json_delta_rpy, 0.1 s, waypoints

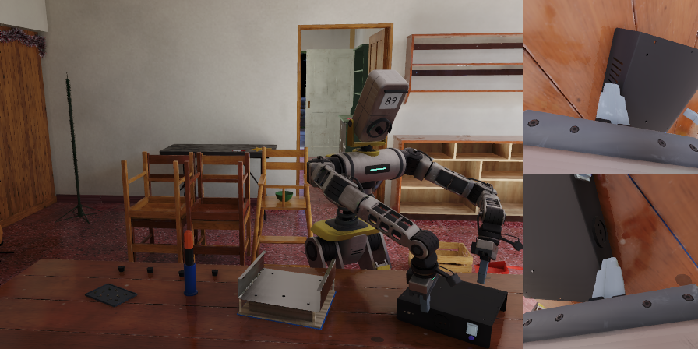R 567 -209 78, -11 23 -97, 43 -87 -26, 0. L 520 86 75, 18 -38 -91, 39 -82 42, 0. Base. Camera 1378 -1124 702, -87 44 -21, 45 89 -1

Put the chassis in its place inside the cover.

{"right": {"position": {"x": -2.8, "y": 12.3, "z": -13.4}, "rotation": {"roll": -0.4, "pitch": 0.0, "yaw": 0.3}}, "left": {"position": {"x": 3.6, "y": -10.2, "z": -12.6}, "rotation": {"roll": 0.4, "pitch": -0.3, "yaw": -0.1}}, "base": {"forward": -0.1, "left": -0.1, "turn_left": 0.0}}
